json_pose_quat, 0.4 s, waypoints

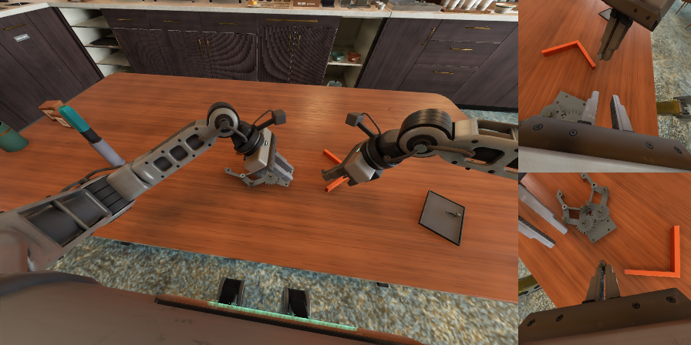R 414 -135 881, 21 42 -88, 84 -54 -6, 5. L 400 -24 890, 0 -71 -71, -100 0 0, 22. Base. Head 8 52. Camera 115 10 1246, 61 8 -79, 14 -99 0
{"right": {"position": [0.414, -0.135, 0.881], "rotation": [0.138, -0.856, -0.457, -0.197], "gripper": 0.005}, "left": {"position": [0.400, -0.024, 0.890], "rotation": [0.271, 0.653, -0.653, 0.272], "gripper": 0.022}, "base": [0.000, 0.000, 0.000], "head": [0.138, 0.909]}

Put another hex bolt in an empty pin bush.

{"right": {"position": [0.405, -0.085, 0.869], "rotation": [0.186, -0.736, -0.620, -0.200], "gripper": 0.000}, "left": {"position": [0.400, -0.024, 0.891]}, "head": [0.138, 0.907]}
